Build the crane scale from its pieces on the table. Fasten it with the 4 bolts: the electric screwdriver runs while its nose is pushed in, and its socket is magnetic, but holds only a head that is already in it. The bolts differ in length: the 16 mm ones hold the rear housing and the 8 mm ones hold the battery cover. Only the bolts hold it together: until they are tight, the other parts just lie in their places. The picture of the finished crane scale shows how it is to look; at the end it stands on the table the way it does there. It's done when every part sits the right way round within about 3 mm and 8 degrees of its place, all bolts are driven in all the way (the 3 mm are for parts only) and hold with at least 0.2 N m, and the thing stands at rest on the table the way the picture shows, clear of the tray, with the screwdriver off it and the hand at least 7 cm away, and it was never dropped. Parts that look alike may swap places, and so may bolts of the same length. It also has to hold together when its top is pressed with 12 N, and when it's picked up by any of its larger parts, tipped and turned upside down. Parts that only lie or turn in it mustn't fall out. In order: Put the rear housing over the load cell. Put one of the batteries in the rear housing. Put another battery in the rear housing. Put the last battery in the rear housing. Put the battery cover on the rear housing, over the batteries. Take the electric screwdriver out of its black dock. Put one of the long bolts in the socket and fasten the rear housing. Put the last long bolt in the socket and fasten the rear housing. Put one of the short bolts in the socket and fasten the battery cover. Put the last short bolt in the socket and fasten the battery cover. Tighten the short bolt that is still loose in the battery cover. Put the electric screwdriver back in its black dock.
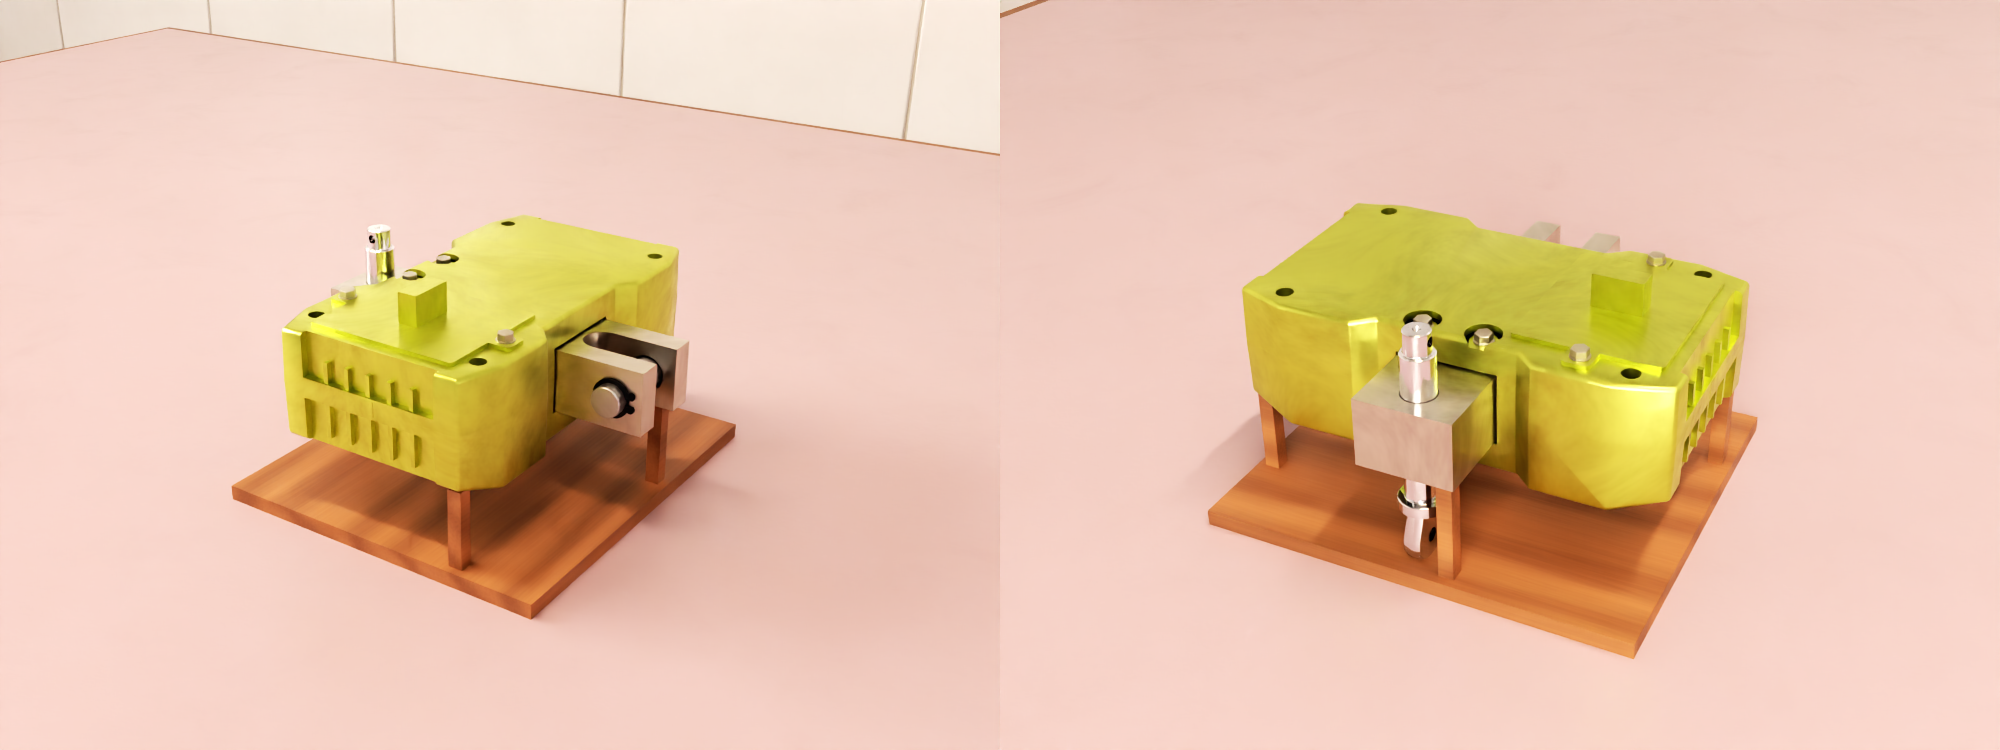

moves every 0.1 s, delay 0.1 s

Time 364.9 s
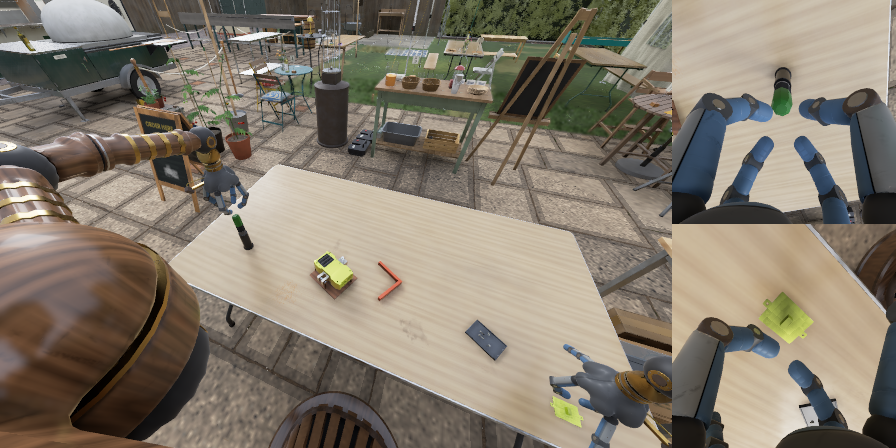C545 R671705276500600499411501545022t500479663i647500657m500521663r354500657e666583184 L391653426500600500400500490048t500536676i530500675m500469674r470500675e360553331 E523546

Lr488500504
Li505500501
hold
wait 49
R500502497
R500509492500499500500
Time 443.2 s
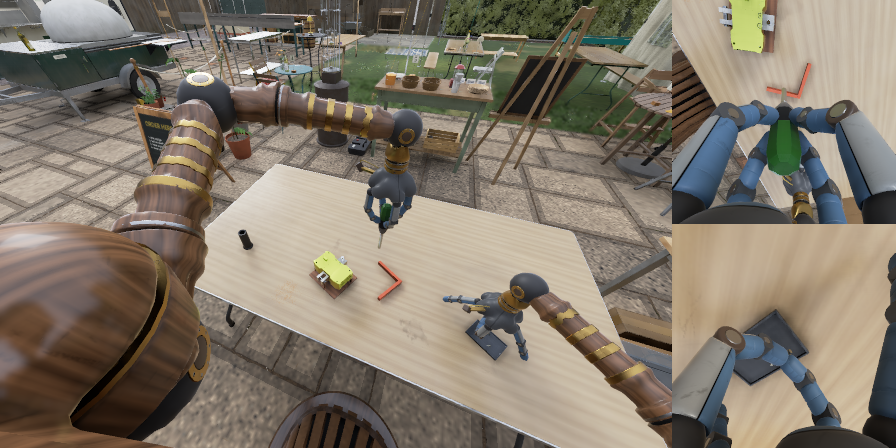C545 R630710327499600501572500570000t500492662i636500665m500508662r364500665e655625226 L538624380500600500488500599025t500522678i522500679m500477678r478500678e434539372 E523546

Lt502473482
Lt502473482
Lt502473482
Lt502473482
Lt502473482
Lt502473482
Lt502473482
Lt502473482
Lt502473482
Lt502473482
Lt502473482m501537474
Lt502473482
R496491501 Lt502473483
R491480503e504492509 Lt502473483i460501472
R485468505 Lt502473483
R480460506 Lt502473483
R477457506e505487519 Lt502473482
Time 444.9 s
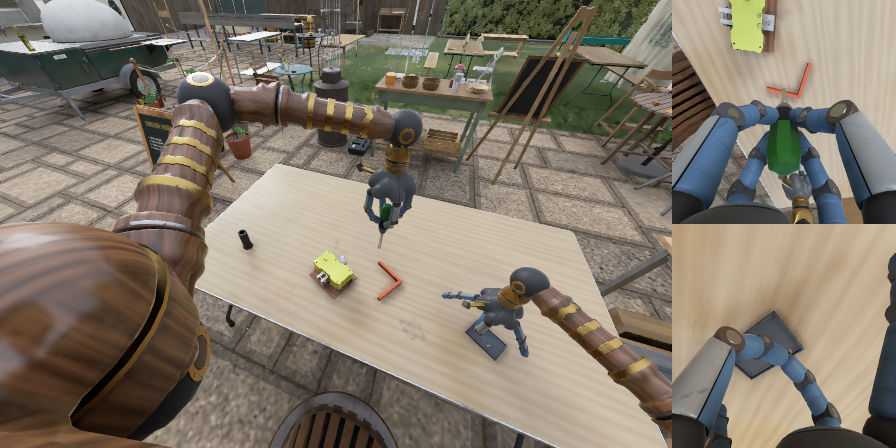C545 R625700329499600501572500570000t500492662i636500665m500508662r364500665e657621230 L538624380500600500488500599025t500522678i522500679m500477678r478500678e434539372 E523546

R476457507 Lt502473482
R476460508502500503500 Lt502473482
R475465508505500507500 Lt502473483
R475474508510499512500e497509489 Lt502473483
R474482508515499516500 Lt502473482
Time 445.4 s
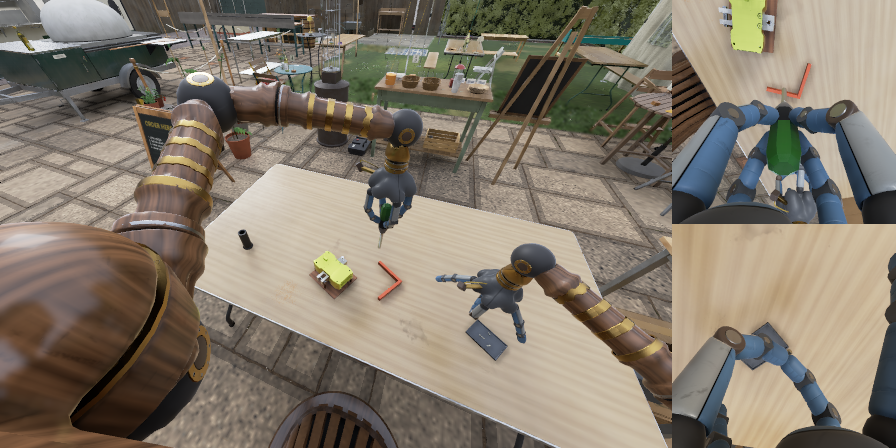C545 R614681333495600505572500570000t500492662i636500665m500508662r364500665e658618234 L538624380500600500488500599025t500522678i522500679m500477678r478500678e435539371 E523546

R473490508519499521500 Lt502473482m500537474
R472496508523499526500 Lt502473482
R471500508526499528500e456556445 L506499494t502473482
R471501509527499528500 L515500486t502473482i460501471
R471503510527500527500 L525501477t502473483
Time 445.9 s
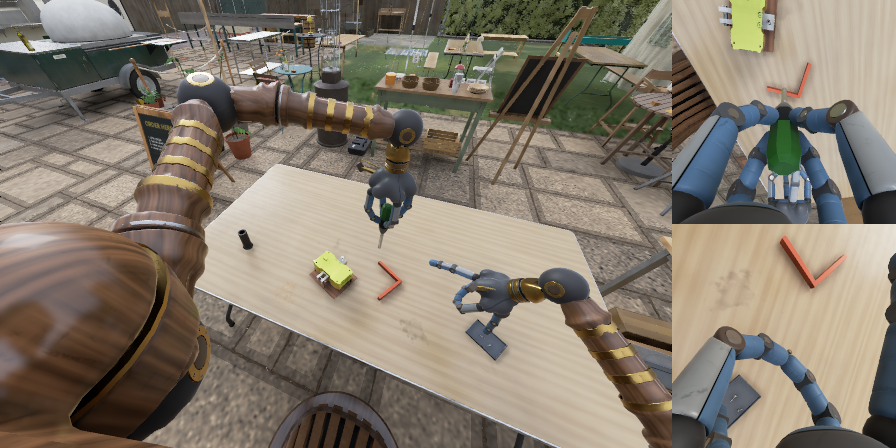C545 R598675339457582538569503572000t500493662i636500665m500508662r364500665e645638212 L539624379500600500488500599025t500522678i522500679m500477678r478500678e435539372 E523546

R472504511527500527500 L533501471t502473482e537501502
R472503512526500527500e447536483 L536501468t502473482
R472503512525500526500e466520492 L535500467t502473482
R473505511524500524500e471517501 L533501468500500500500t502473482
R473505511523500524500e465521511 L530502471t502473482
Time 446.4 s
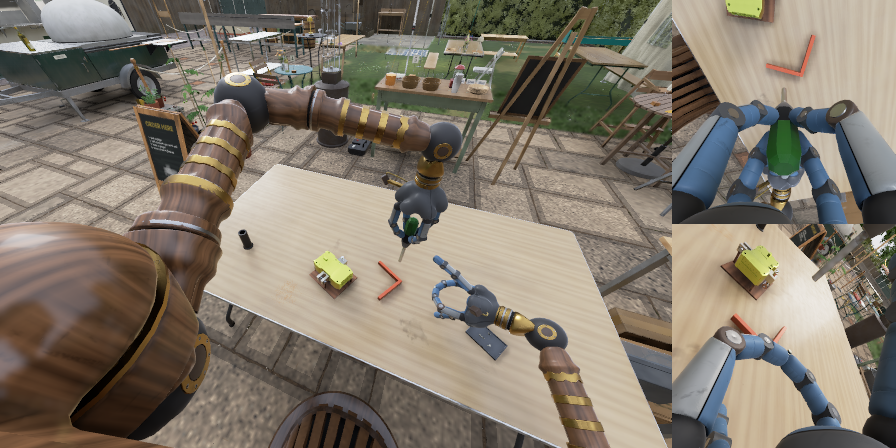C545 R581675347428526564567502574000t500493662i636500665m500508662r364500665e617660198 L556626364500600500488500599025t500522678i522500679m500477678r478500678e454539373 E523546

R477503509520500521500e467520517 L523503476t502473482
R482502506515500515500e475514517 L515503484t502473483
R489502503509501509500e488507512 L509504490t502473483
R493500501m500499499e501501506 L506505492t502473482
L504505493t502473482i459501471
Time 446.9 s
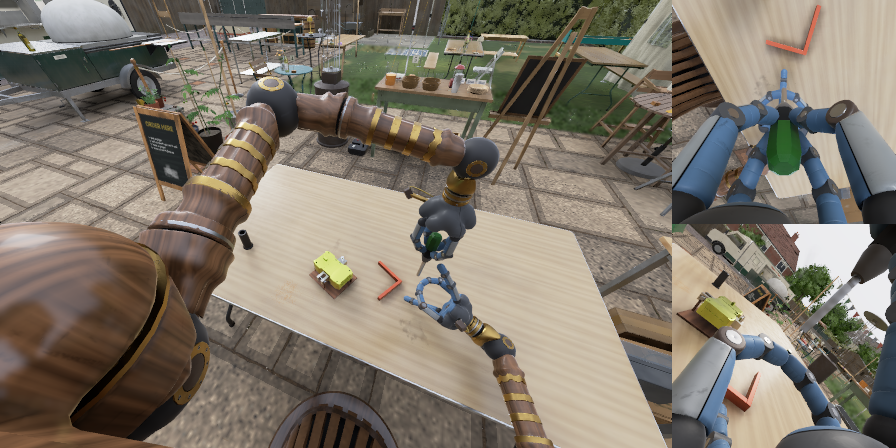C545 R571675351427481566567500574000t500493662i636500665m500508662r364500665e603669203 L568629353499600500488500599025t500522678i522500679m500477678r478500678e468541371 E523546

L503505493t502473482
L502504495t502473482i460501471
R498500500 L500503497t502473482
Lt502473482
Lt502473482
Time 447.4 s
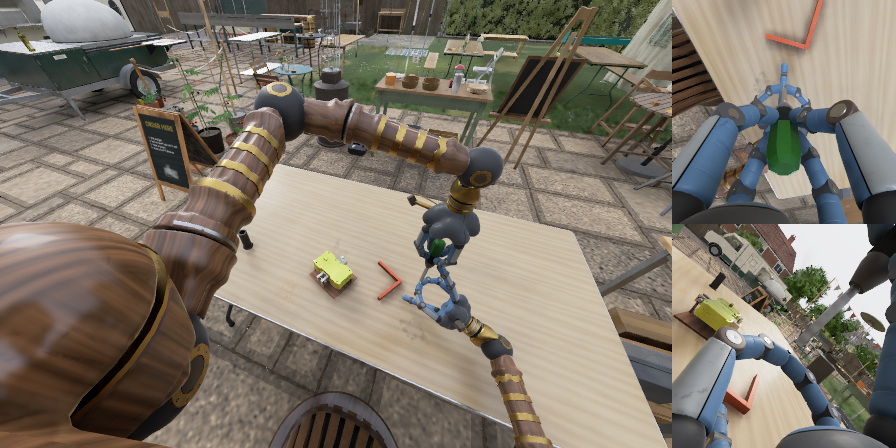C545 R570675351427480566567500574000t500493662i636500665m500508662r364500665e604668203 L571632351500600500488500599025t500522678i522500679m500477678r478500678e470543372 E523546

Lt502473482
Lt502473482
Lt502473482
R499499499 Lt502473482
Lt502473482
Lt502473482
Lt502473482
Lt502473482
Lt502473482
Lt502473482
Lt502473482
Lt502473482
Lt502473482
Lt502473482
Lt502473482
Lt502473482
Lt502473482
Lt502473482
Lt502473482
Lt502473482
Lt502473482
Lt502473482
Lt502473482
Lt502473482
Lt502473482
Lt502473482
Lt502473482
Lt502473482
Lt502473482
Lt502473482
Lt502473482
L499499499t502473482
L498501500t502473482
L498502500t502473483
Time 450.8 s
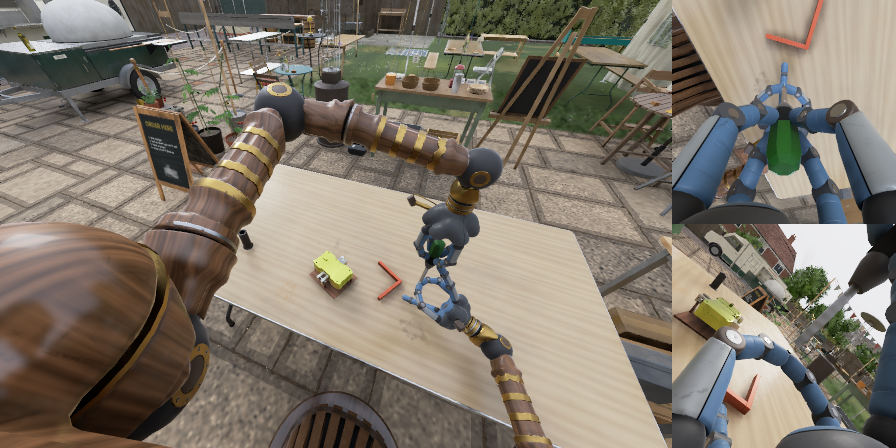C545 R570675351427480566567500574000t500493662i636500665m500508662r364500665e604668203 L571632351500600500488500599025t500522678i522500679m500477678r478500678e470543371 E523546

L498501500t502473483
Lt502473482
Lt502473482
Lt502473482
Lt502473482
Lt502473482
Lt502473483
Lt502473483
Lt502473482
Lt502473482
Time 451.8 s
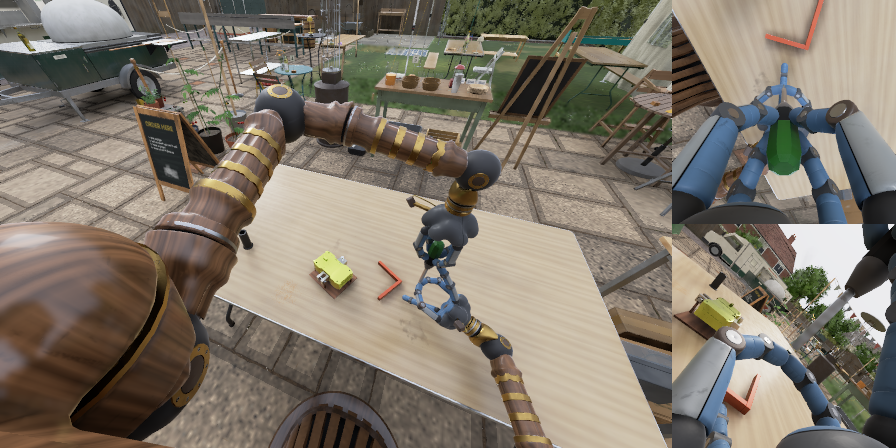C545 R570675351427480566567500574000t500493662i636500665m500508662r364500665e604668203 L571633351500600500488500599025t500522678i522500679m500477678r478500678e470544372 E523546

Rm500498499 Lt502473482
Lt502473482
Lt502473482
Lt502473483
Lt502473483
Lt502473482
Lt502473482
Lt502473482
Lt502473482
Lt502473482
Lt502473483
Lt502473483
Lt502473482
Lt502473482
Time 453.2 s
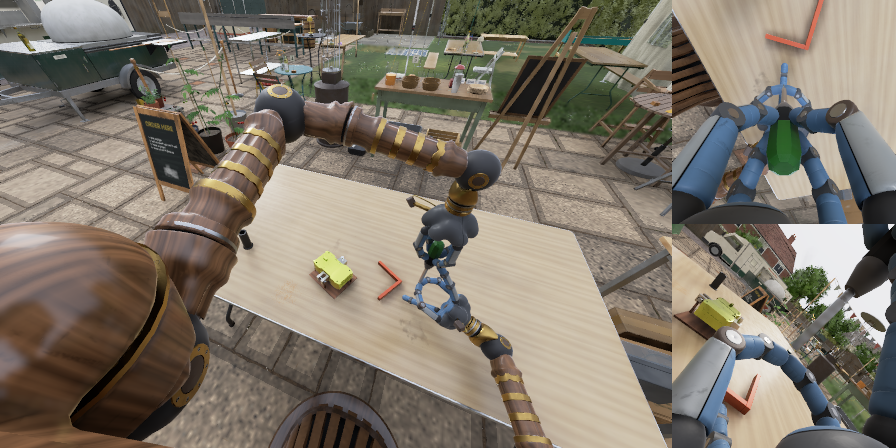C545 R570675351427480566567500574000t500493662i636500665m500507662r364500665e604668203 L571633351500600500488500599025t500522678i522500679m500477678r478500678e470544372 E523546

Lt502473482
Lt502473482
Lt502473482
Lt502473483
Lt502473483
Lt502473482
Lt502473482
Lt502473482
L498499499t502473482m501537474
L498500499t502473483
L498501500t502473482
Lt502473482
L498500500t502473482
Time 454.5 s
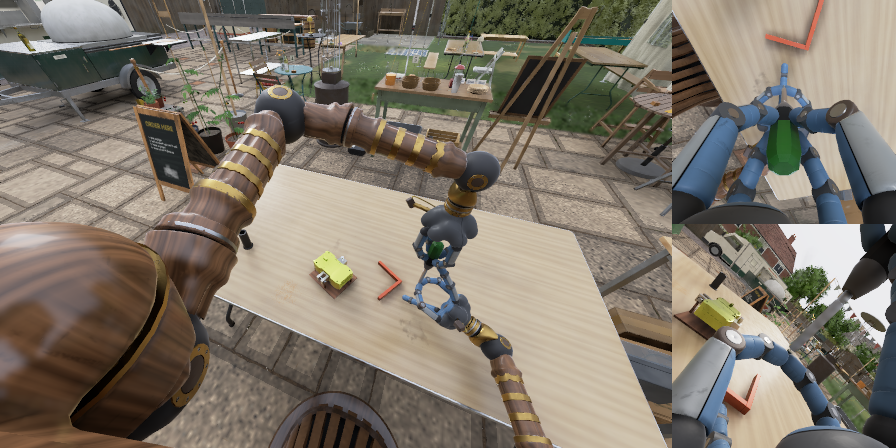C545 R570675351427480566567500574000t500493662i636500665m500507662r364500665e604668203 L570634351500600500488500599025t500522678i522500679m500477678r478500678e470544372 E523546

L498500499t502473482
L499500499t502473482
L499500499t502473482
L499500499t502473482
L498500499t502473482
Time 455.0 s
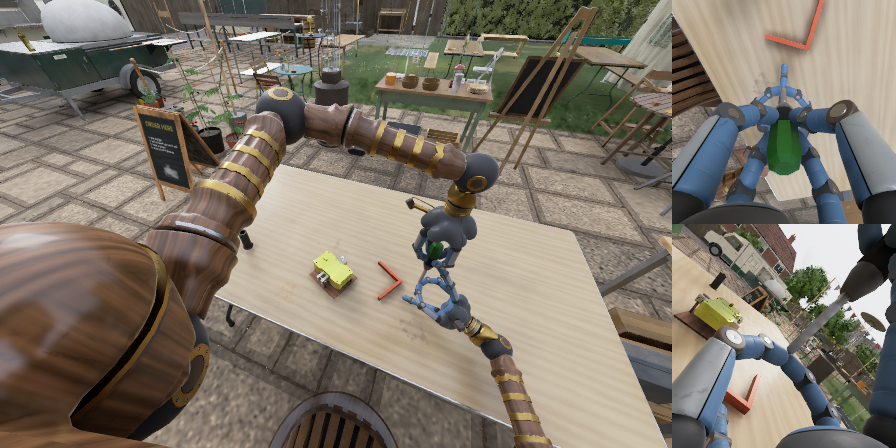C545 R570675351427480566567500574000t500493662i636500665m500507662r364500665e604668203 L570635351500600500488500599025t500522678i522500679m500477678r478500678e470545372 E523546

R498498499 L498500499t502473482
L498501499t502473482
Rm500498498 L499499499t503473482i460501472
L499496498500498500500t503474483i461501473
L499495498500491500500t503473483m500537474e501496499
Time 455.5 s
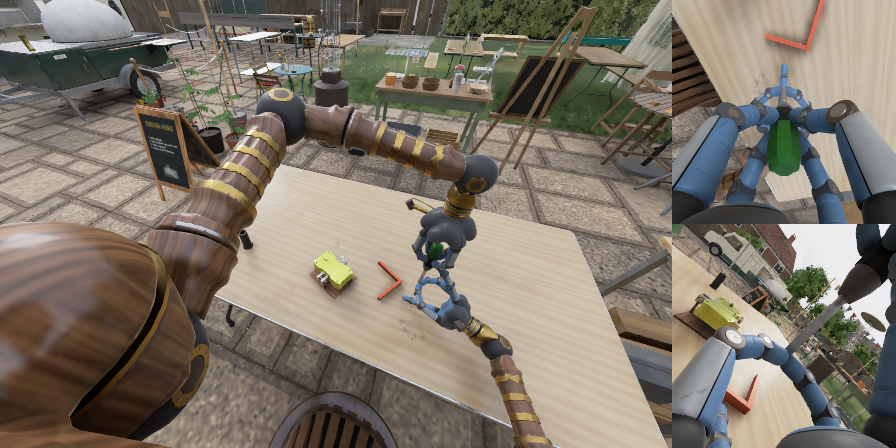C545 R570675351427480566567500574000t500492662i636500665m500508663r364500665e604668203 L570635351500600500487500599025t500522678i522500679m500477678r478500678e470545372 E523546

L498496499500485500500t503473483i460501472
L498499500500487499500t503473482i460501471
L499502500500493499500t503473483
L499500500500497500500t503473483
L499496499500497500500t503474483i461502472
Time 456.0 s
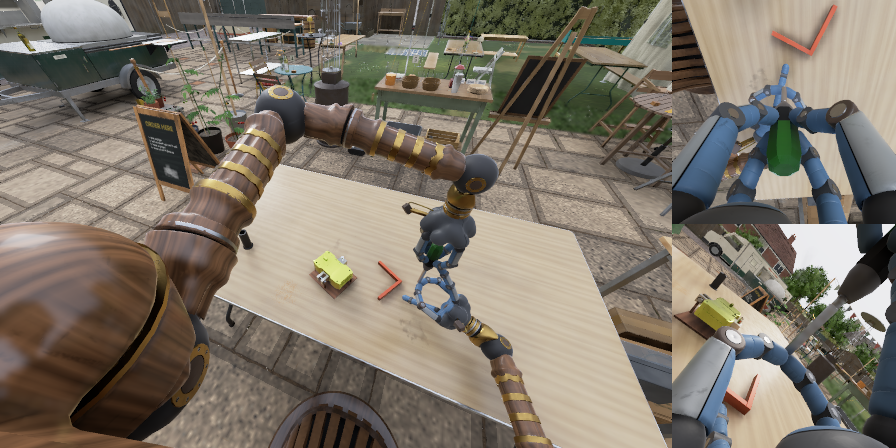C545 R570675351427480566567500574000t500492662i636500665m500508662r364500665e604668203 L570635351500600500469500595025t500522678i522500679m500477678r478500678e470544372 E523546

L499495499500491499500t503473483i460502472e501496499
L499496499500485499500t503473483
L498500499499487500500t503473483
L498503499499493500500t503474483
L498500499500497499500t503474483
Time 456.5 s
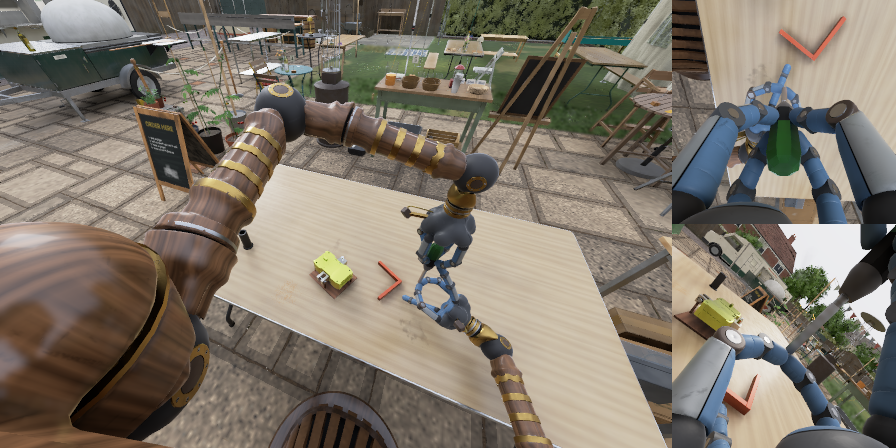C545 R570675351427480566567500574000t500492662i636500665m500508662r364500665e604668203 L570635351500600499452501588025t500522678i522500679m500477678r478500678e471543372 E523546

L498496499500498499500t503474483
L499495499500492500500t503473483e502496499
L499497499500484500500t503473483
L499500499500486500500t503474483i460501472
L498502499500493500500t503474483
